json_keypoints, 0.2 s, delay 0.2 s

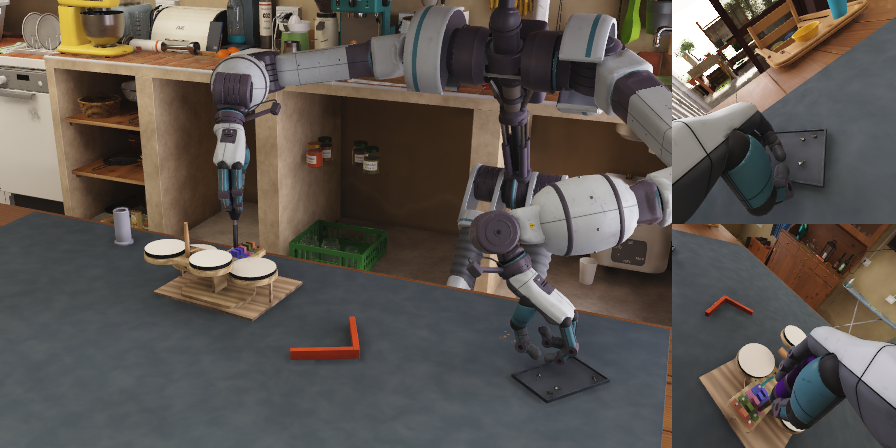R 628 -455 951, -1 -1 -100, 94 35 -1, 25, tips 22 36 153, 33 81 155, 9 82 154. L 725 268 787, 4 2 -100, -6 -100 -2, 0, tips 24 -45 133, 27 -72 136, 8 -54 93. Base. Camera 2017 472 1547, -84 -41 -37, -44 90 0
{"right": {"points": [629.4, -454.0, 1071.0, 607.0, -462.7, 951.3, 649.1, -447.0, 950.7], "thumb": [21.7, 36.1, 152.6], "index": [33.5, 80.6, 154.5], "middle": [9.4, 82.0, 153.9]}, "left": {"points": [721.0, 265.0, 907.3, 724.6, 257.7, 787.2, 725.9, 277.6, 787.7], "thumb": [23.8, -44.7, 133.4], "index": [27.1, -71.8, 135.6], "middle": [8.1, -54.1, 92.8]}, "base": [0.0, 0.0, 0.000]}

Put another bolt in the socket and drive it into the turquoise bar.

{"right": {"points": [625.8, -453.9, 1072.1, 610.6, -460.0, 952.3, 638.9, -449.4, 951.9], "thumb": [22.8, 62.0, 143.7], "index": [31.5, 69.9, 151.3], "middle": [8.7, 67.3, 148.0]}, "left": {"points": [720.9, 265.1, 907.3, 724.5, 257.8, 787.2, 725.8, 277.7, 787.7], "index": [26.8, -72.2, 135.8], "middle": [8.0, -54.1, 92.9]}, "base": [0.2, 0.0, 0.000]}
